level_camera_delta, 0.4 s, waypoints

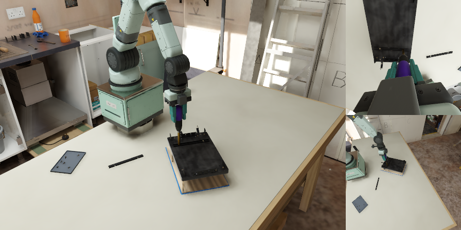R 3 621 1063, 0 100 0, -90 0 -44, 34. Camera 838, -2 50 87, 100 3 0

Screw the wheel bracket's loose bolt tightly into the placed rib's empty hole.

R500503500500500500490
